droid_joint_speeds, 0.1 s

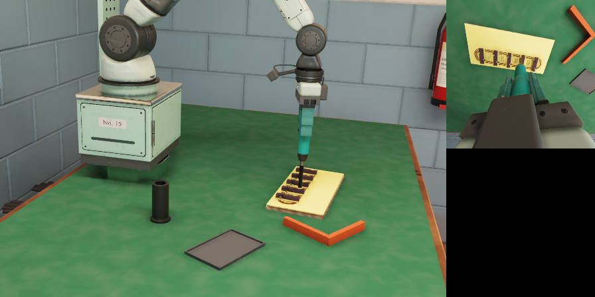R joints 3 37 3 107 -3 35 -12, 474 -40 184, 1 0 -100, 22 -97 0, 34. Camera 577 -1385 552, -21 93 -31, 97 24 4

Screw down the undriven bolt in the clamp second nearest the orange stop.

[0.00, 0.02, 0.00, 0.00, 0.00, -0.02, 0.00, 1.00]
